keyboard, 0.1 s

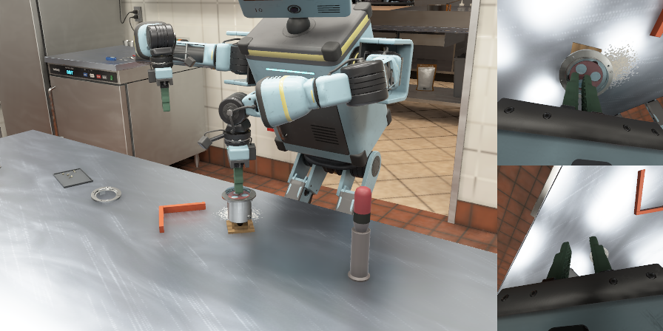R -264 368 1563, 0 100 0, 21 0 -98, 30. L -41 511 1242, -1 100 0, -12 0 99, 7. Base. Camera 630, -1 34 94, 100 3 0

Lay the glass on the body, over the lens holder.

L> f2 x6
